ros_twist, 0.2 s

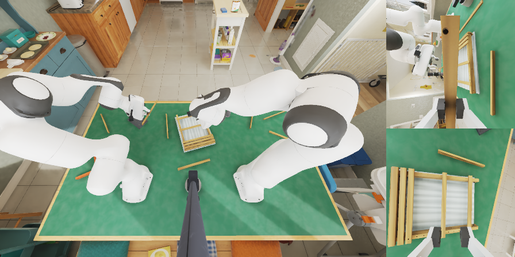R 403 -28 951, 13 44 -89, 92 29 28, 27. L 432 302 963, -26 -92 -29, -7 32 -95, 14. Head 0 60. Camera -93 0 1656, 50 0 -87, 0 -100 0

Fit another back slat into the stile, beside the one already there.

right_twist: {linear: {x: 0.132, y: 0.030, z: 0.093}, angular: {x: 0.71, y: -0.28, z: 0.14}}
right_gripper: {position: 0.027}
left_twist: {linear: {x: 0.062, y: -0.171, z: 0.030}, angular: {x: -0.39, y: 0.68, z: 0.14}}
left_gripper: {position: 0.000}
head: {pan: 0.00, tilt: 0.00}
